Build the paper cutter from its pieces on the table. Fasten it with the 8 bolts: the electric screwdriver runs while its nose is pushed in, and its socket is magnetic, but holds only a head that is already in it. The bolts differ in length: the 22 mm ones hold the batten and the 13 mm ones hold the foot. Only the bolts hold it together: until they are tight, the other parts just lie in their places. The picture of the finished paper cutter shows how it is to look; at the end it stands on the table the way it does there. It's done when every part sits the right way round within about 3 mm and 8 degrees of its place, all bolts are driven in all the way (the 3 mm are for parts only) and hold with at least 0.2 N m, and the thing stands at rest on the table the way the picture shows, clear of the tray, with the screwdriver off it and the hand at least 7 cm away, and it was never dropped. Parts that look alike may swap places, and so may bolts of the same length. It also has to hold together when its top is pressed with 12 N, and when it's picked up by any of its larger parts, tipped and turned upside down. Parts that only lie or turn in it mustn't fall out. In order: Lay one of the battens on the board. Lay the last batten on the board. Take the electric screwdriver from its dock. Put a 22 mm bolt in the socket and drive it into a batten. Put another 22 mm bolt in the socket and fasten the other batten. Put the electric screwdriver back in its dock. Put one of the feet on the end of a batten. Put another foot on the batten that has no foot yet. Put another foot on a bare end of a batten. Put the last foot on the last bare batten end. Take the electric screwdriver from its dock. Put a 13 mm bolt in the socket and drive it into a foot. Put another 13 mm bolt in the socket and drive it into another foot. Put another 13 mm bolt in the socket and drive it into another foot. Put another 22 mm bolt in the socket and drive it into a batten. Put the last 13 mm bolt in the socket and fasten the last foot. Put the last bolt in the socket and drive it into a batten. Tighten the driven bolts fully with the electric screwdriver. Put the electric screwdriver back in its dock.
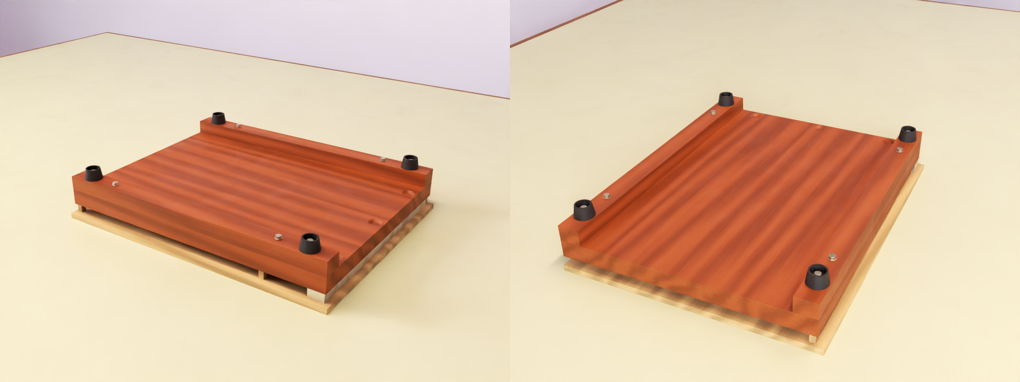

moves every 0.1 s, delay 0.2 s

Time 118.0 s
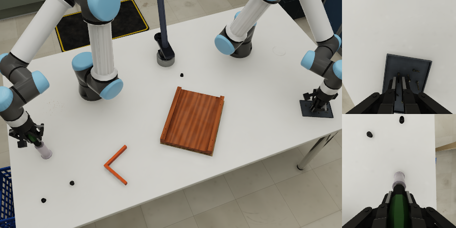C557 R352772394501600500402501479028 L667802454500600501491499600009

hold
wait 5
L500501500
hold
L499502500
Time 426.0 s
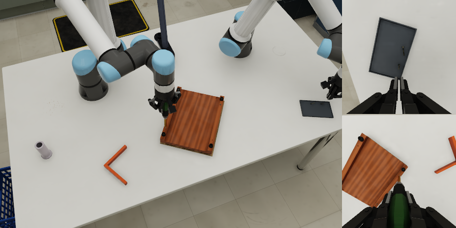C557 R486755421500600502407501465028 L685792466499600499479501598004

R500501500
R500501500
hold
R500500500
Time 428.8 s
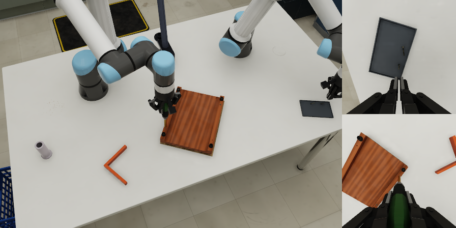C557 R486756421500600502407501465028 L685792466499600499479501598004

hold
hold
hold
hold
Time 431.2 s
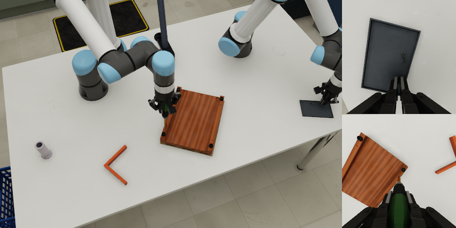C557 R486756421500600502407501465028 L681802465499600499483500599004

hold
hold
hold
L500501499
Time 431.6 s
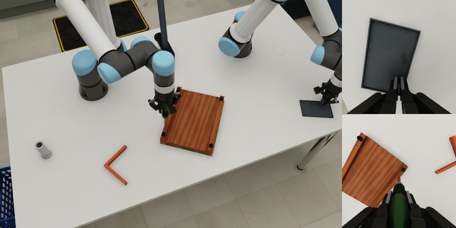C557 R486756421500600502407501465028 L681802465499600499483500599004

L500501498
L499501496
L499501495
L499501495
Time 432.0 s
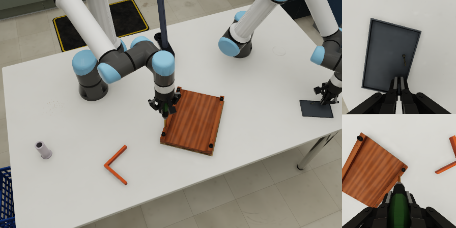C557 R486756421500600502407501465028 L681802464499600499483500599004

L499501495
L500501495
L500501497500501500504
hold
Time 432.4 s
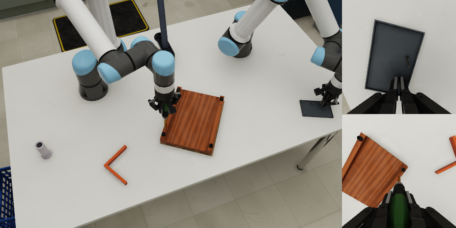C557 R486756421500600502407501465028 L681802462499600500483500599004

hold
hold
L500500499
hold
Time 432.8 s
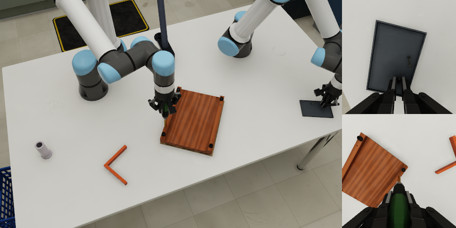C557 R486756421500600502407501465028 L681802461499600500484500599010

hold
hold
hold
hold
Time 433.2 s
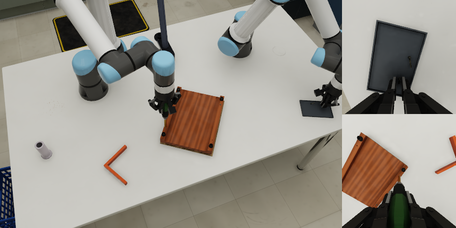C557 R486756421500600502407501465028 L681802461499600500484500599010

hold
hold
hold
hold
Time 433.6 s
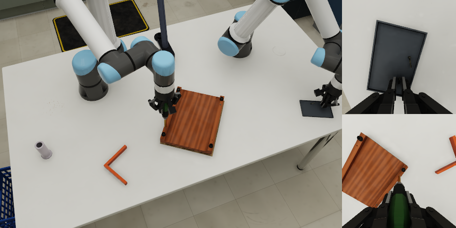C557 R486756421500600502407501465028 L681802461499600500484500599010

hold
hold
R500500500
R500503500
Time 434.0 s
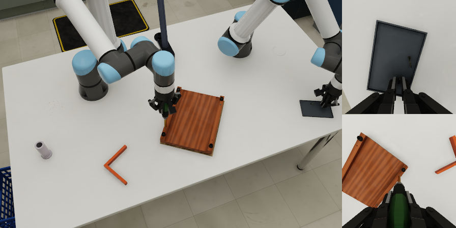C557 R486756421500600502407501465028 L681802461499600500484500599010

R500505500
R500506500
R500505500
R500505500
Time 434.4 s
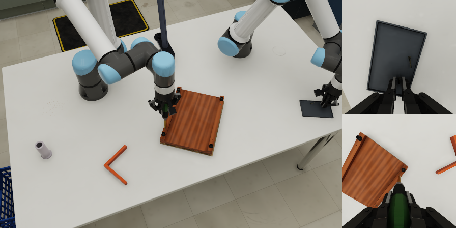C557 R486758421500600502407501465028 L681802461499600500484500599010

R500505500
R500506500
R500506500
hold
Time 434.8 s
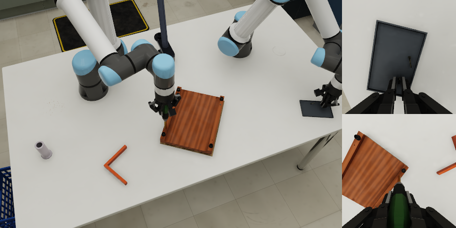C557 R486760421500600502407501465028 L681802461499600500484500599010

hold
hold
hold
hold
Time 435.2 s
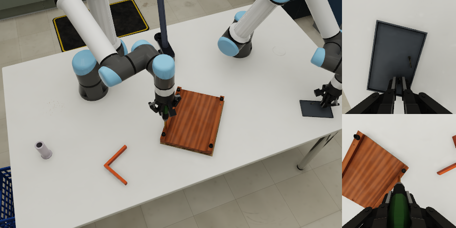C557 R486760421500600502407501465028 L681802461499600500484500599010

hold
R500504501
hold
R500504500 L504501501500503500500
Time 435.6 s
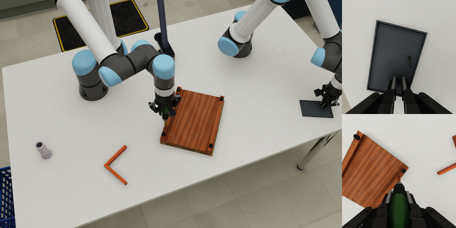C557 R486761421500600502407501465028 L681802461499600500484500599010

R500505500 L507502501500506500500
L506502501500505500500
L503501500
L501501500
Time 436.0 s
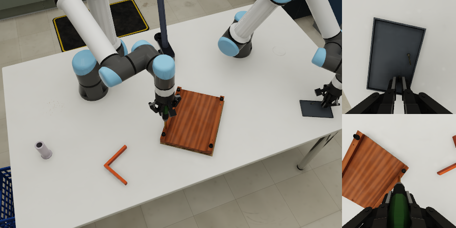C557 R486761421500600502407501465028 L682803462499600500489500599010

R500505500 L500501500500500500490
hold
hold
hold
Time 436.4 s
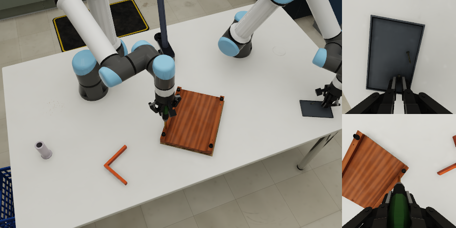C557 R486761421500600502407501464028 L683803462499600500490500600008

hold
R500505501
hold
hold
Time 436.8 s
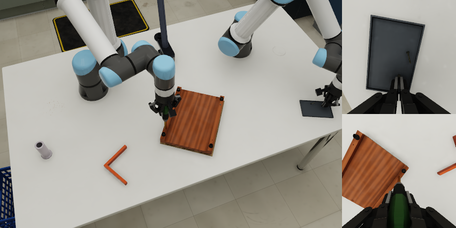C557 R486761421500600502407501464028 L683803462499600500490500600002

hold
hold
R500505500
hold
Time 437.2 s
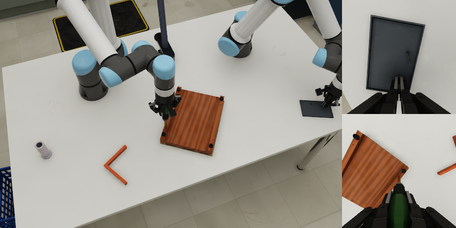C557 R486761421500600502407500464028 L683803462499600500490500600002

R500505501
hold
hold
hold
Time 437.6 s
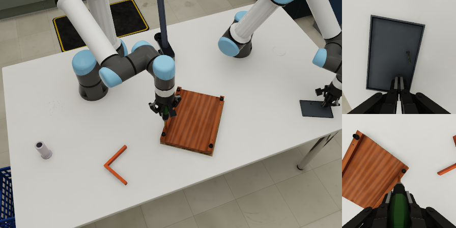C557 R486761421500600502407500465028 L683803462499600500490500600002

hold
R500505501
R500506501
hold
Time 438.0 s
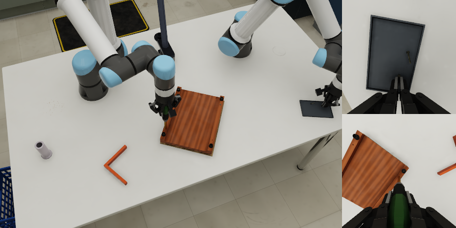C557 R486762421500600502407500465028 L683803462499600500490500600002

hold
hold
hold
hold
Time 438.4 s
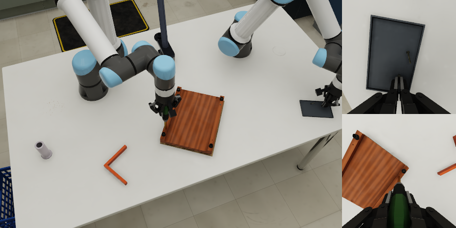C557 R486762421500600502407500465028 L683803462499600500490500600002

hold
hold
hold
hold
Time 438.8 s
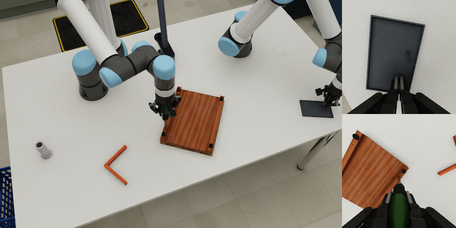C557 R486762421500600502407500464028 L683803462499600500490500600002

hold
hold
hold
R499505501
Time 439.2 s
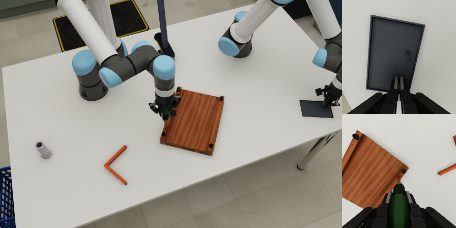C557 R486762421500600502407500464028 L683803462499600500490500600002

hold
hold
R500505500
hold
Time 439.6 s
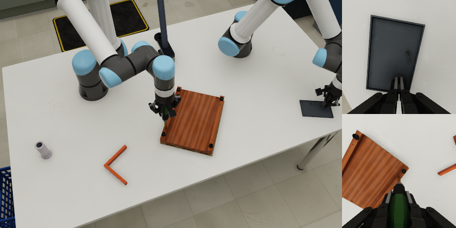C557 R486762421500600502407501464028 L683803462499600500490500600002

R500505501
hold
hold
hold
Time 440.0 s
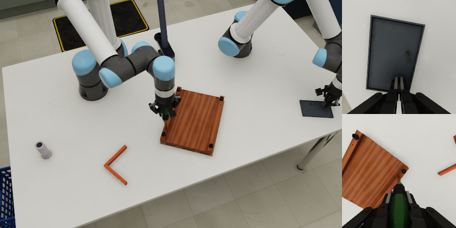C557 R486762421500600502407501465028 L683803462499600500490500600002

hold
R500505501
hold
hold
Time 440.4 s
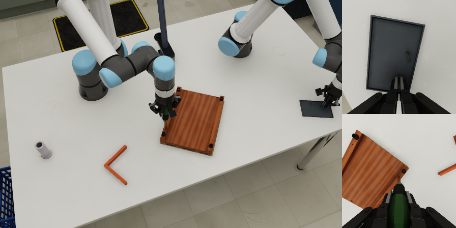C557 R486762421500600502407500465028 L683803462499600500490500600002

hold
hold
R499506501
hold
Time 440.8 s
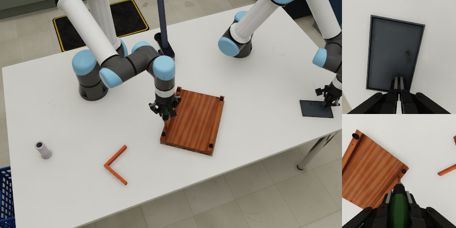C557 R486762421500600502407500464028 L683803462499600500490500600002

hold
R500505501
hold
R500506501
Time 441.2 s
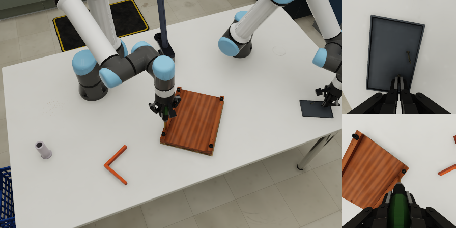C557 R486762421500600502407501464028 L683803462499600500490500600002

hold
hold
R500505501
hold
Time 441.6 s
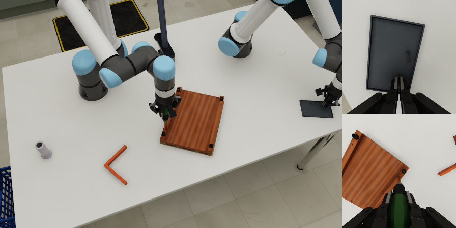C557 R486762421500600502407500464028 L683803462499600500490500600002

hold
hold
hold
hold
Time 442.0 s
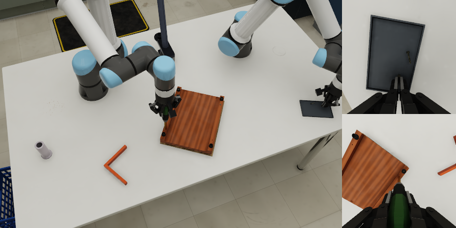C557 R486762421500600502407500464028 L683803462499600500490500600002

hold
hold
hold
hold
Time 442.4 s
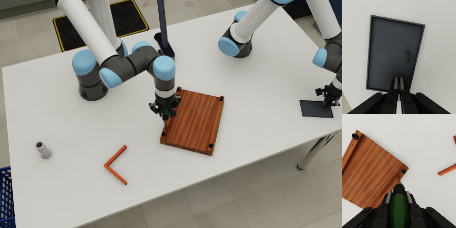C557 R486762421500600502407500464028 L683803462499600500490500600002

hold
hold
hold
hold
